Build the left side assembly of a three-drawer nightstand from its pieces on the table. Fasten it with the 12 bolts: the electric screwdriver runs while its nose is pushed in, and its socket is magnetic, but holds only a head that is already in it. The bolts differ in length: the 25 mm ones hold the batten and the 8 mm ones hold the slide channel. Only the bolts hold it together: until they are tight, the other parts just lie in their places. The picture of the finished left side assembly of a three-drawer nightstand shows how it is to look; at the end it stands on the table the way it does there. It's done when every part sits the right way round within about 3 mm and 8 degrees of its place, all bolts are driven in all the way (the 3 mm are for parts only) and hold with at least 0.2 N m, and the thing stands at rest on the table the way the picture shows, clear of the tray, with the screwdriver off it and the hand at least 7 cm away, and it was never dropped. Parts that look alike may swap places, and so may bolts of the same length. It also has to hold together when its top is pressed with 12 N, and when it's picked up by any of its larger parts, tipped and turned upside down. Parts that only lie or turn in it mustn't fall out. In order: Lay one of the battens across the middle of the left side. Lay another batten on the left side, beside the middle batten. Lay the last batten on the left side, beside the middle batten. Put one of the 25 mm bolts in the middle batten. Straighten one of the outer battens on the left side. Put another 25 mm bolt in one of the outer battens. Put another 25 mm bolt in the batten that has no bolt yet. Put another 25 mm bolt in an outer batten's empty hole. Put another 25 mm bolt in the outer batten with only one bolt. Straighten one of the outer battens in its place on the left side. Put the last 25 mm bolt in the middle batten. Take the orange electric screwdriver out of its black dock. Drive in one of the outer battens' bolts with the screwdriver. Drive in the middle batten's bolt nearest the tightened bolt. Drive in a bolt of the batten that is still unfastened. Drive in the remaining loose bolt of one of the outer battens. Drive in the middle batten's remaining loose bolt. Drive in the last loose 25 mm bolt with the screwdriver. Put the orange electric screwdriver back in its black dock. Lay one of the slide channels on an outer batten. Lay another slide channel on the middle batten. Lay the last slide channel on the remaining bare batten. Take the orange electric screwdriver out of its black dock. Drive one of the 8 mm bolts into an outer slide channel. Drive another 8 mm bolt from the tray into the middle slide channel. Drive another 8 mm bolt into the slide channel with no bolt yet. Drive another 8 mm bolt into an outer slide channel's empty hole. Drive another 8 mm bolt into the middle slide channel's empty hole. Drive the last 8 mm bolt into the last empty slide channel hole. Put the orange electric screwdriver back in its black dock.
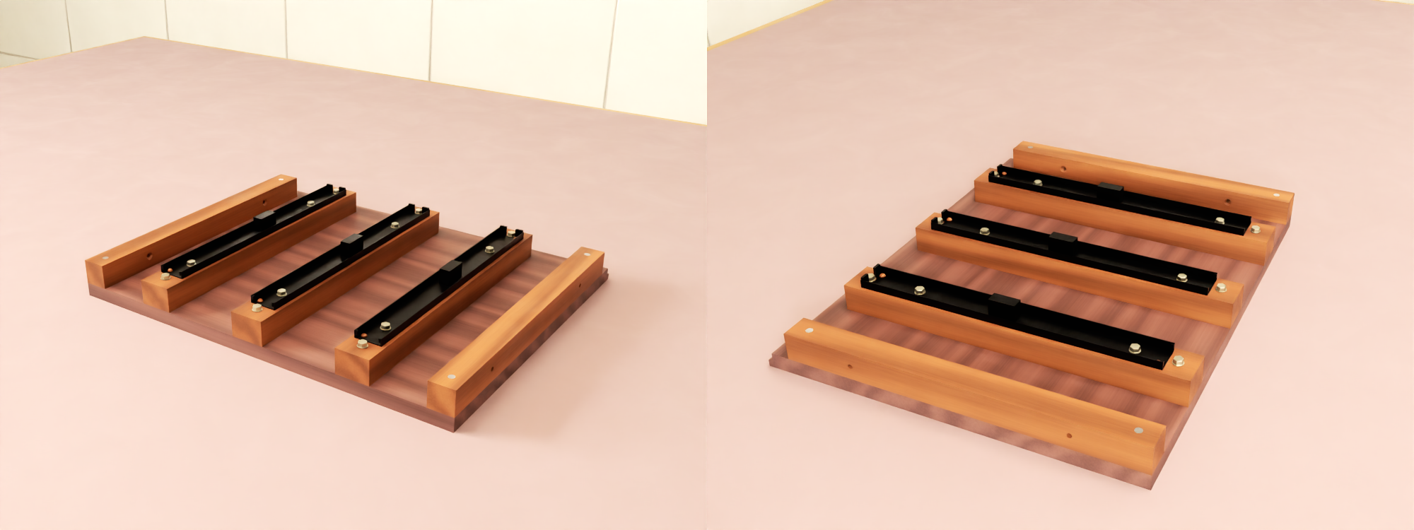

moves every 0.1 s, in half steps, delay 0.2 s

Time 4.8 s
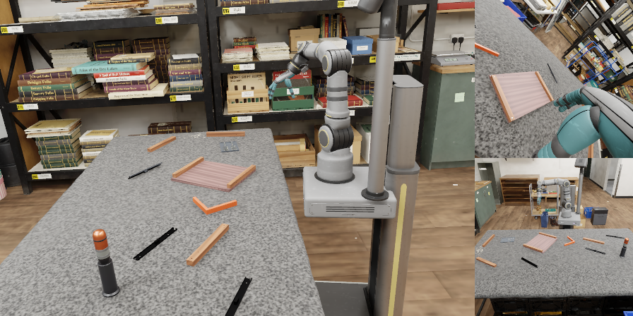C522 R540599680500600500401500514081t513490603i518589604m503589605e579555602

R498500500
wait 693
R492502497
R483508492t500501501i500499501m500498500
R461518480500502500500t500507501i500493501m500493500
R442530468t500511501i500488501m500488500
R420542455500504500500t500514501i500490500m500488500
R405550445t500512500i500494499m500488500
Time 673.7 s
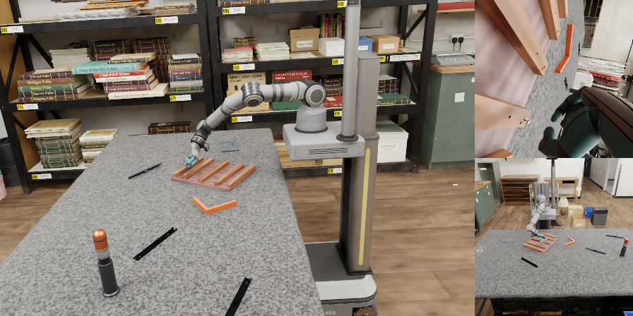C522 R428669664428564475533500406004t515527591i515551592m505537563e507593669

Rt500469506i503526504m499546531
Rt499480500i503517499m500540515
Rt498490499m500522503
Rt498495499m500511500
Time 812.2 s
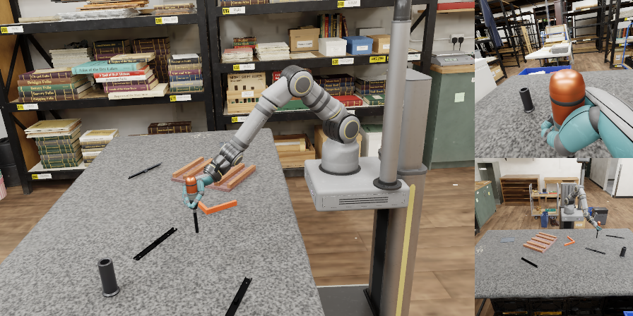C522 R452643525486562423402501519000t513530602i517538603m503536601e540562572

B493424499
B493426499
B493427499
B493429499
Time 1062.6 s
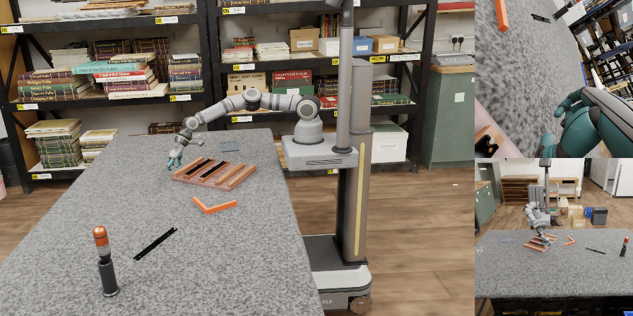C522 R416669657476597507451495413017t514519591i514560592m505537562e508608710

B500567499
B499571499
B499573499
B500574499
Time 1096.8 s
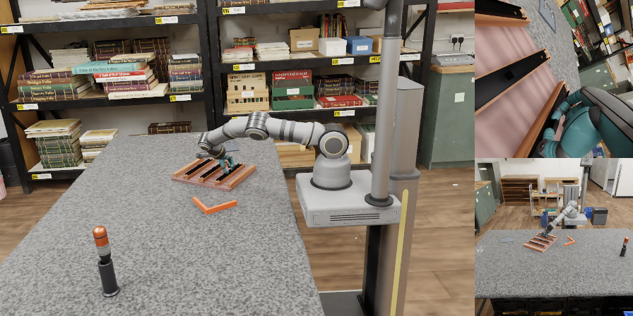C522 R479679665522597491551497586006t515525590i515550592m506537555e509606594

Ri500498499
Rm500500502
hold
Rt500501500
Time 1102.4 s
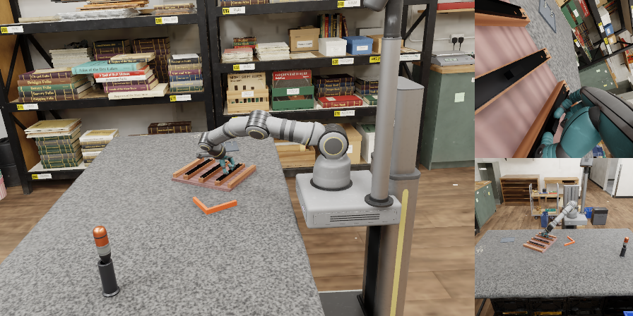C522 R479679665522597491551497586015t514520591i514559591m506536562e510605595

hold
hold
hold
hold
hold
hold
hold
Ri500501499
Rt501499500
hold
Ri500500501
hold
Rt500498501
hold
Rt500499501
hold
Ri500499500
hold
hold
hold
hold
hold
hold
hold
Ri500501500
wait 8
Rt500499500
Rt500499500
Rt500499500
Rt499500500
Rt500501500
hold
Ri500499500
hold
hold
Rt500499500
hold
hold
hold
hold
hold
hold
Ri499500501
hold
hold
Rt500500501
Ri499501501
hold
hold
Ri500501500
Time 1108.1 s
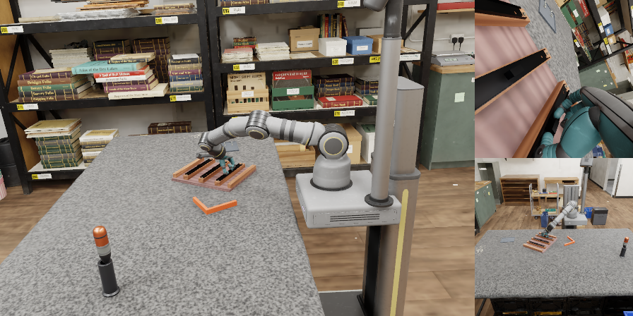C522 R479679665522597491551497586015t514520590i514559592m506536562e510605595

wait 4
R500500500
R500498500
R500488500t501499500
R500474500
R500456500
R502438498i500499500
R504426498t499500500
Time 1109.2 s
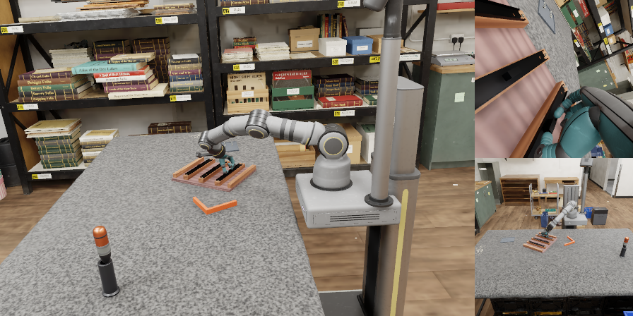C522 R479677665522597491551497586015t515520590i514559592m506536562e510604595

R502424500
R500432502
R498450502
R498468502
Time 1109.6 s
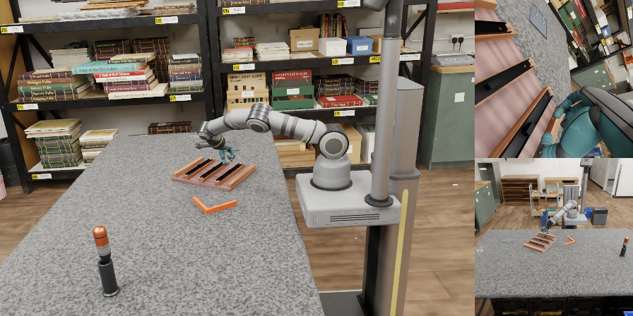C522 R479666665522597491551497586015t514520590i514558592m506536562e511598593

R500482500
R500492500
hold
hold
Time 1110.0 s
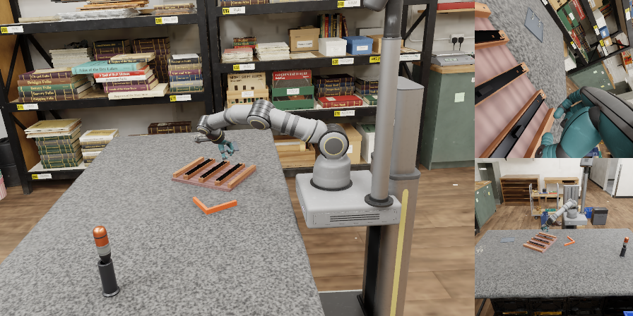C522 R479661665522597491551497586015t514520590i514558592m506536562e512595593

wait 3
Rt500499503i500503504m499500503
Rt501492510i500512511m499501516
Rt500481514i501523513m498517534
Rt500474510i503525507m498542538
Rt500479503i504515501m499550525
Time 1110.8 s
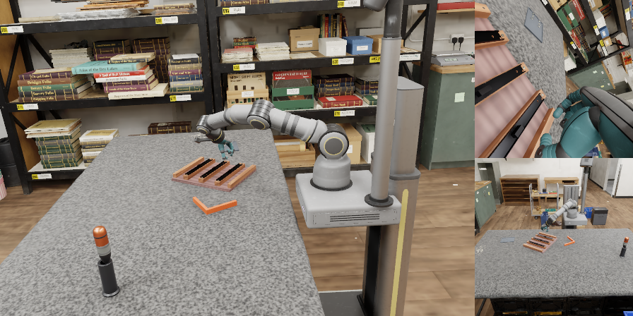C522 R479661665522597491551497586019t514517595i514563598m505535568e512595593

Rt499488499i503507499m500537508
Rt499495499m500518500
Rm500506499
hold
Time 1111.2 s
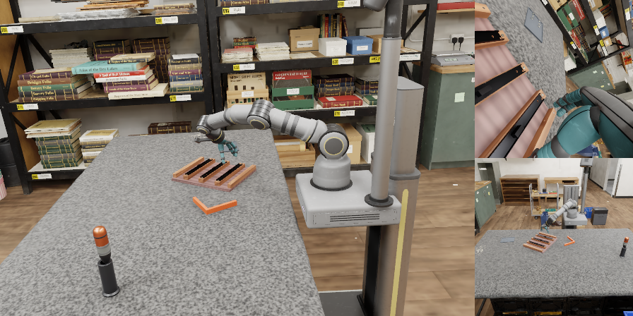C522 R479661665522597491551497586081t514491604i517588605m503584606e512595593

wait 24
R496500498502498502500
R489502495503492506500
R479504490505486509500
R470506485506478515500
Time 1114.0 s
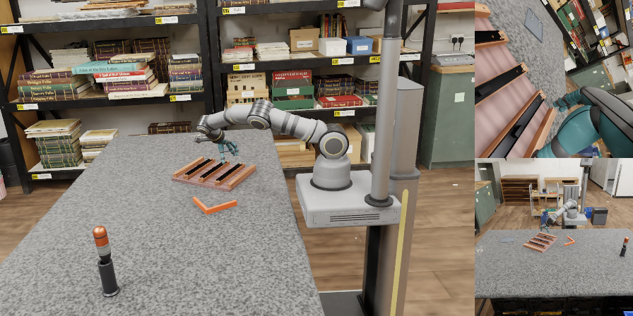C522 R479661665522597491551497586081t513490603i518588605m503590605e512595593

R459504481509470521500
R453504475509464525500
R446504472509462527500
R442504468509460527500
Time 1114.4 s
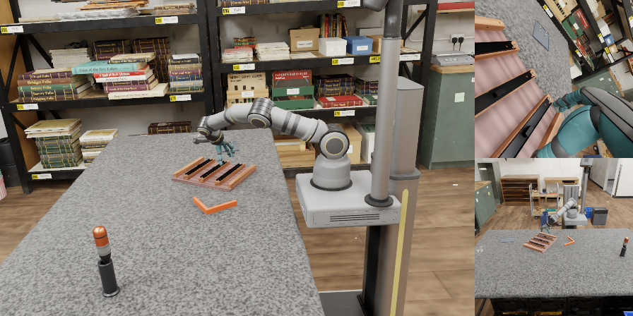C522 R474662663516599496542497591081t513490603i518588605m503590605e513592589

R437502463507460529500
R430498456505460530500
R426496448503460530500
R423496443501462530500
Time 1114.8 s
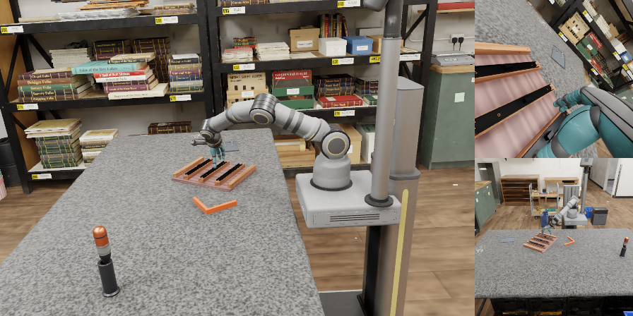C522 R465663659501600502523497597081t513490603i518588605m503590605e515587582

R420494437499460530500
R422494435498460530500
R423492430496460531500
R427490424495460529500
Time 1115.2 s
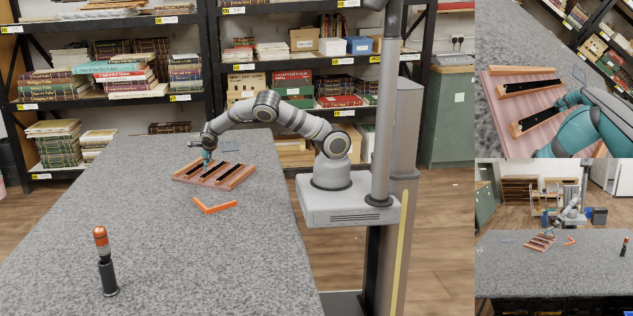C522 R453662650485599502502498600081t513490603i518588605m503590605e517583578

R428486414493460529500
R430484403491460529500
R432482401489460529500
R436482399489460527500t499503501i500496501m500495500
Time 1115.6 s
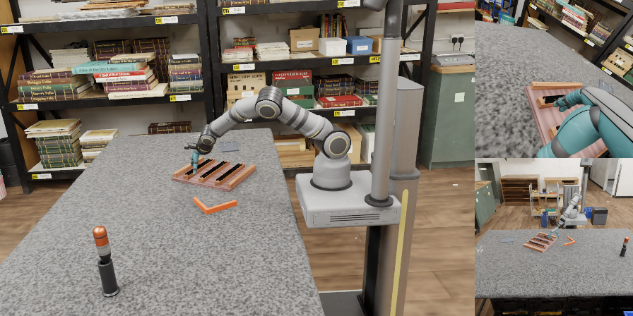C522 R441661638470595495480499598081t513490603i518588605m503590605e519580576

R438482398487460528500t499504501i500495500m500494500
R440482396487462526500t500504501m500494500
R443482394485462526500t500506500m500494500
R443478392483462524500t500505500
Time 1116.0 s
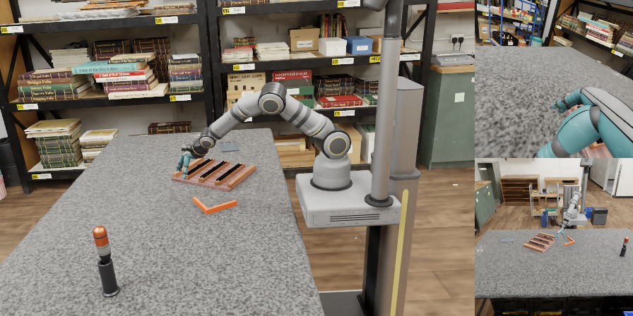C522 R430658622458589482460499591079t513492604i517582606m503586605e521577578

R445476392482462522500t500504500i500503498
R447476393482462522500t500504501i500504499m500498500
R452476401482464520500t500511501i500499500m500496500
R460478416484470516500t500517501i500494501m500494500
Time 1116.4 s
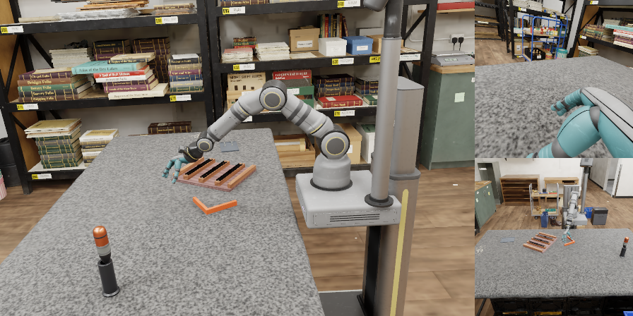C522 R421656605453581466442500581069t513498605i517579607m503580605e522576583

R469480437487478512500t501515500i500494501m500495500
R479486458491484509500t500491499i501507498m500503500
R489492475i501507497
R495496491
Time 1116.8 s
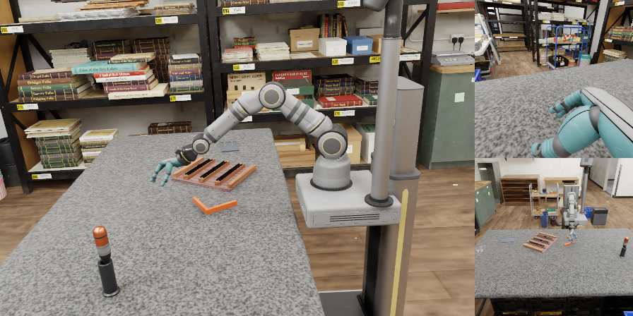C522 R414652590453573451429500570048t513513606i517573608m503574605e522578591

Ri500502498m500502500
hold
R500500500
hold
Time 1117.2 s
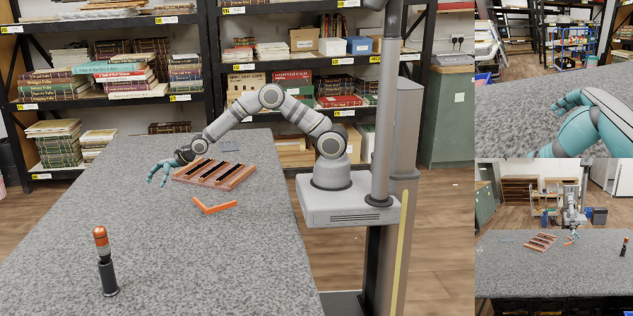C522 R412651587453571448426500567067t513500605i518579606m503579605e522579594

hold
B500504500
B500512500
B500523500
B499534500
B499544500
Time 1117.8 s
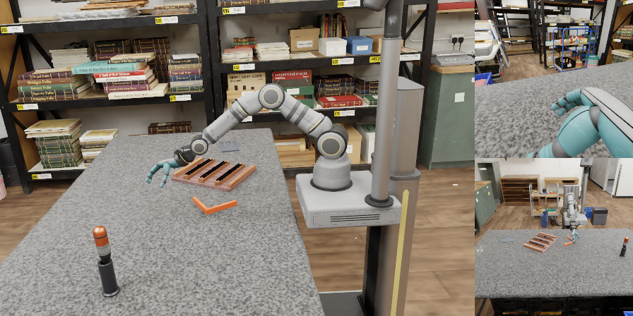C522 R412651585453571448426500567068t513499605i518579605m503579605e522579592

B499552501
B499559501
B499565500
B499569500
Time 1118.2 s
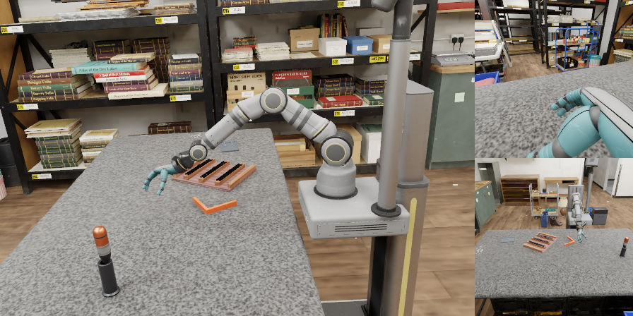C522 R412651568453571448426500567068t513499605i518579605m503579605e522579575

B499570500
B499570501
B500568501
B500564500
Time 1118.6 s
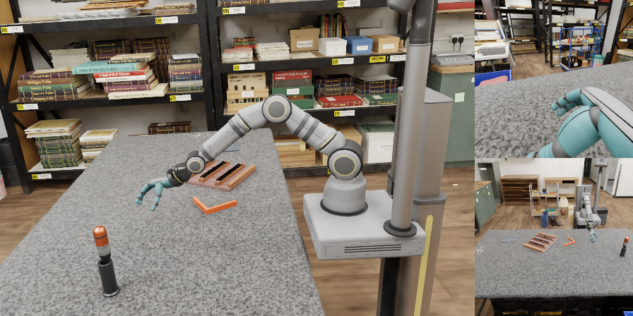C522 R413651539453571448426500567068t513499605i518579605m503579605e522579547

B499558500
B499550500
B499541500
B500531500
